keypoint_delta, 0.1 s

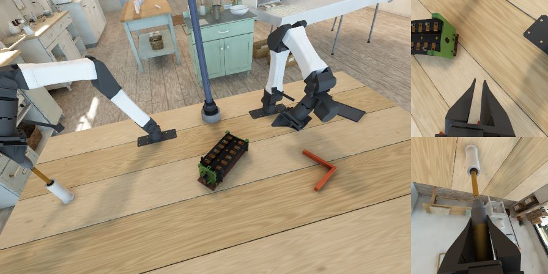R -635 421 393, -43 78 -45, 73 1 -69, 29. L 234 587 637, -49 87 -1, 63 36 69, 16. Camera 682, -8 70 71, 99 11 0

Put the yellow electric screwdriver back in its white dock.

R500519500503501496496501503 L500500500500500500500500500
